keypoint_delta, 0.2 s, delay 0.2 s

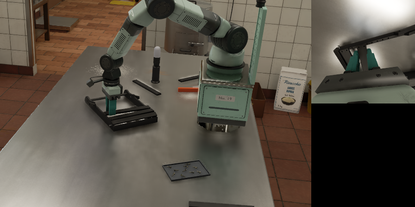R -142 825 1670, 0 100 0, -42 1 91, 25. Camera 874, 3 42 91, 100 -6 0

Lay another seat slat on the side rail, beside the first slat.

R501503500496501506502501493
